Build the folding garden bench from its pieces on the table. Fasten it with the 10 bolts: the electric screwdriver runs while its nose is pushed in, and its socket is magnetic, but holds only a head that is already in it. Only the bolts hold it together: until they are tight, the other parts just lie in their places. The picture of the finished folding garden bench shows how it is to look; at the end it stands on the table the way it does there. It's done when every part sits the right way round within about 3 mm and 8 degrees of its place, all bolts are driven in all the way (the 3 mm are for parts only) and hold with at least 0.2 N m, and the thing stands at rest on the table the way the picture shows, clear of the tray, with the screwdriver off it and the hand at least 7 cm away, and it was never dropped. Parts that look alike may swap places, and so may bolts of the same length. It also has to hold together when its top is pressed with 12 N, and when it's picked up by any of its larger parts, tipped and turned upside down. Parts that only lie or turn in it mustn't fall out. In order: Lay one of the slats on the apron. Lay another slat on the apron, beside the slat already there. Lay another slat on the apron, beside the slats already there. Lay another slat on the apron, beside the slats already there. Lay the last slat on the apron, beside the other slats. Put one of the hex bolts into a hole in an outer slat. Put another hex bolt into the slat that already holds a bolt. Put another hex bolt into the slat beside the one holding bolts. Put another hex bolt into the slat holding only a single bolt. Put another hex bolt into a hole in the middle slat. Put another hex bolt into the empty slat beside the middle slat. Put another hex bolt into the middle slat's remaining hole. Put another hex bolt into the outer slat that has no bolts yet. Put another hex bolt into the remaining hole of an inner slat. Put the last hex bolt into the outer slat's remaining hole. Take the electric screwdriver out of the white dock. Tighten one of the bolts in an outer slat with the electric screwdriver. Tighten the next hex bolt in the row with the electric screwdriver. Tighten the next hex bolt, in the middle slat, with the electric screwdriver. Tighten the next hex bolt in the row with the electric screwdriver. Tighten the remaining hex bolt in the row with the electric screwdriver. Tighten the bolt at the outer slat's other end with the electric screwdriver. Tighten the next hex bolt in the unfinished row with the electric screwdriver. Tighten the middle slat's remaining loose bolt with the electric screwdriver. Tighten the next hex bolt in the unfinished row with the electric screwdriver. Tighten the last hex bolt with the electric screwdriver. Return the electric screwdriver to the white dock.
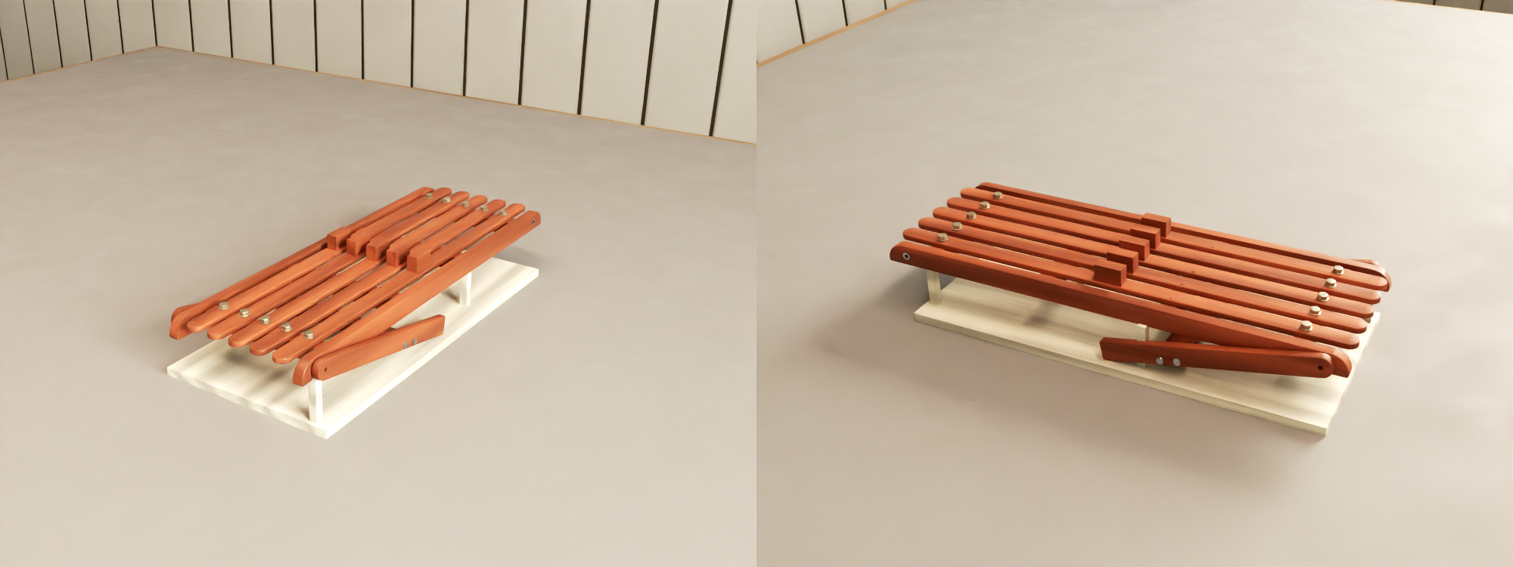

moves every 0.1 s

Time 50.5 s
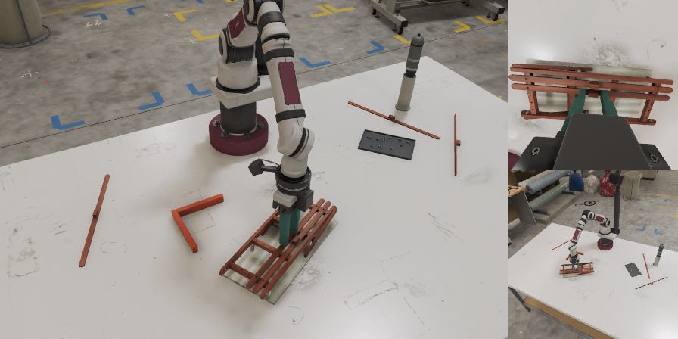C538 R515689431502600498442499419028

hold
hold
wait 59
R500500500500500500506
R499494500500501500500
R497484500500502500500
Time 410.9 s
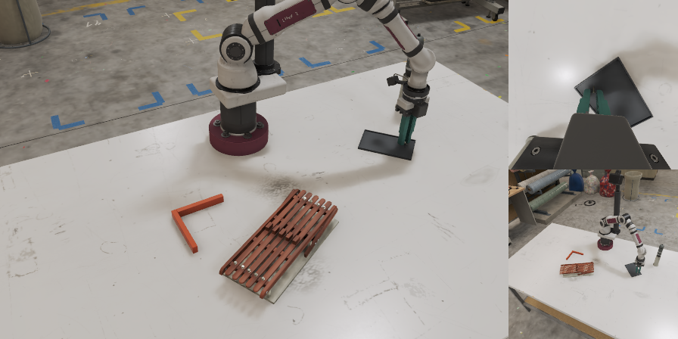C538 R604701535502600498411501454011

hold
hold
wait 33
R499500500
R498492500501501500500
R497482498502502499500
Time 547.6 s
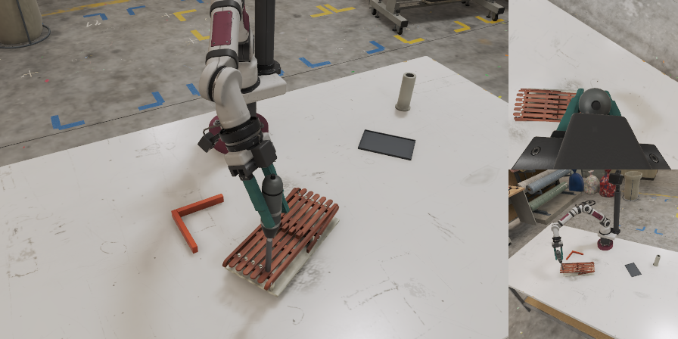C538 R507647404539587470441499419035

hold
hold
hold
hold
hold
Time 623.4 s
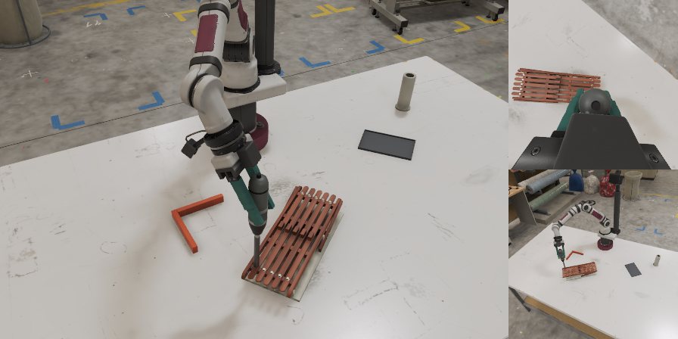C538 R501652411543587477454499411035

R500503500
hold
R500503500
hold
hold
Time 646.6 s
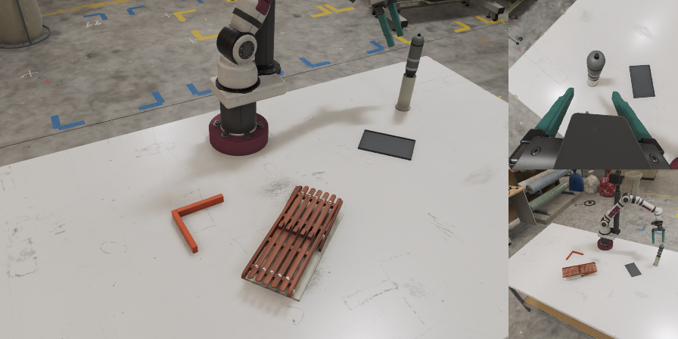C538 R602649590543587475448501414072

hold
hold
hold
hold
hold
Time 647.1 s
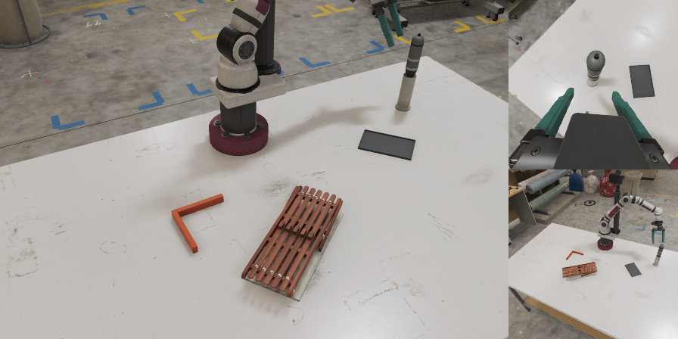C538 R602649590543587475448500414072

hold
hold
hold
hold
hold
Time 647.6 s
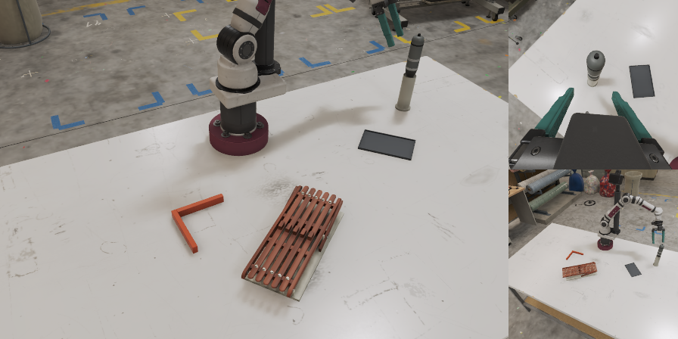C538 R602649590543587475448500414072

done
